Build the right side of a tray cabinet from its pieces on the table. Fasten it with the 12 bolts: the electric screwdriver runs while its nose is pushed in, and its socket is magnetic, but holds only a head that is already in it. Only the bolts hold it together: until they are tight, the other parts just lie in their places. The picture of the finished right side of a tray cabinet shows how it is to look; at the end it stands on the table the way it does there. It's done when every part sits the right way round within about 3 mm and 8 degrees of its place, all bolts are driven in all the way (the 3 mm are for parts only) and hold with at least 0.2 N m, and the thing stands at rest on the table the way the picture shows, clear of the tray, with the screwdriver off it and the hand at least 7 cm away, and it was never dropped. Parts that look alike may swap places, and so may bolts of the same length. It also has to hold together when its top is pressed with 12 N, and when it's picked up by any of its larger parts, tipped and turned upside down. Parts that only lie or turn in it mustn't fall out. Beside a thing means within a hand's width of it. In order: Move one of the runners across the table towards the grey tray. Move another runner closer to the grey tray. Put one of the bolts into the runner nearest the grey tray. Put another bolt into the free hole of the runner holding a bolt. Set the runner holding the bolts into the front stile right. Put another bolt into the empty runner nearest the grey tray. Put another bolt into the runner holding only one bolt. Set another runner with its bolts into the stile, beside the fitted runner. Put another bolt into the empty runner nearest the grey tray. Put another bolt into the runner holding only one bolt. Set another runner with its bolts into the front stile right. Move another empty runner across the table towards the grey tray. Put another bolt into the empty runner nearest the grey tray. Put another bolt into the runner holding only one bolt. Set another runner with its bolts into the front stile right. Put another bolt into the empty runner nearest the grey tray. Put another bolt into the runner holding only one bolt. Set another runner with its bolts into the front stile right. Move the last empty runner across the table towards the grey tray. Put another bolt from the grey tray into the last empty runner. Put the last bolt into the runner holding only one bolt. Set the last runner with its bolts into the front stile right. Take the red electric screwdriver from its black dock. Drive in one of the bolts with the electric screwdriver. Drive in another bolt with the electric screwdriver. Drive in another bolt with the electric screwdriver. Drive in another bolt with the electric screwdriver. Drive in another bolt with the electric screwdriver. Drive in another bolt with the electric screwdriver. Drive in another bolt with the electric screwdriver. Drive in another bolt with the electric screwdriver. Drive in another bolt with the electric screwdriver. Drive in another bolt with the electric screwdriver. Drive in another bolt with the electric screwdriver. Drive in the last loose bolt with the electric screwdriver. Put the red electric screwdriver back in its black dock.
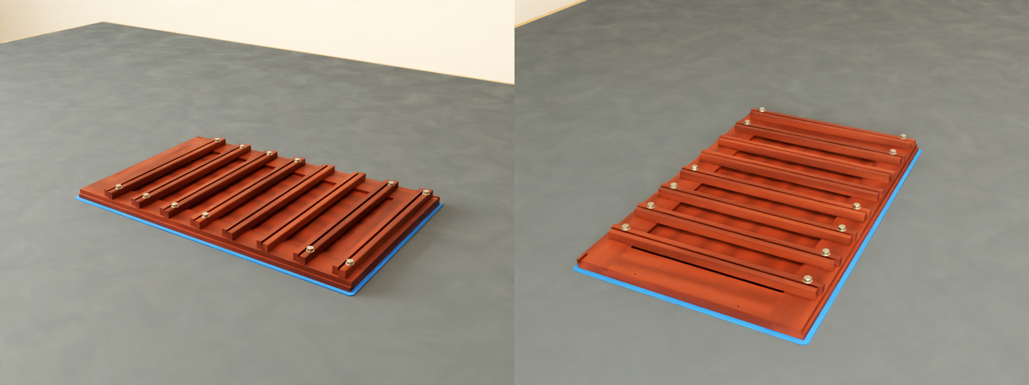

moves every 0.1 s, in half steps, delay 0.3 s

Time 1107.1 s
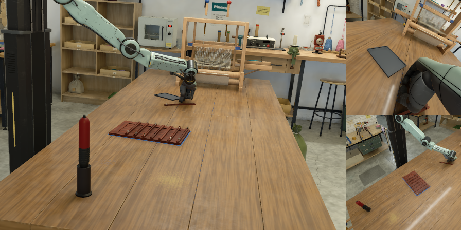C516 R523646810480598504528502596000t522543628i524570630m508553585r487548579e450566759

R507496499m500500502
R506498497
R504498499
Rm500500501
R500498500
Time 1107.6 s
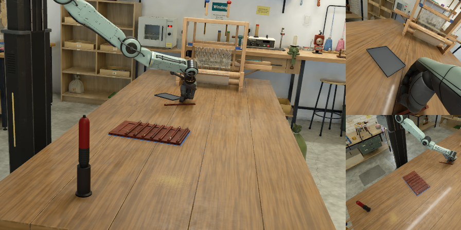C516 R524645810480598504528502596000t522543628i524570630m508553588r487548580e451565759

hold
hold
hold
hold
